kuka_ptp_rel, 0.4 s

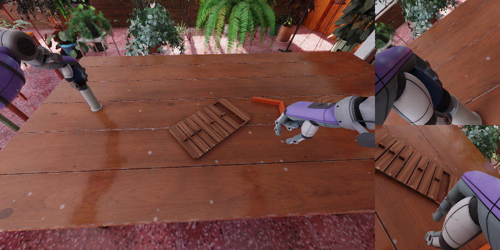R joints 71 61 -36 119 74 -70 0, 483 -197 133, 1 0 -100, 71 71 0, 9, tips 15 30 124, 15 64 125, 7 44 74, -10 40 66. L joints 65 64 -15 77 56 -66 11, 574 538 135, 6 2 -100, -96 -26 -6, 40, tips 16 -21 124, 21 -76 125, 4 -78 125, -12 -76 122. Torso joints 360. Base. Head 13 50. Camera 181 17 474, 63 14 -77, 22 -97 0

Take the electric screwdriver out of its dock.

R: PTP_REL {A1 0.03, A2 -0.05, A3 -0.03, A4 -0.06, A5 -0.01, A6 -0.02, A7 -0.02}
R: GRIP(8.8)
L: PTP_REL {A1 -0.09, A2 0.02, A3 0.02, A4 0.01, A5 0.02, A6 0.06, A7 0.00}
L: GRIP(12.7)
L: SET_thumb({thumb_x 0.9, thumb_y -14.7, thumb_z -4.9})
L: SET_index({index_x -0.2, index_y 10.8, index_z -2.9})
L: SET_middle({middle_x 0.0, middle_y 9.6, middle_z -1.6})
L: SET_ring({ring_x 0.0, ring_y 5.8, ring_z 0.0})
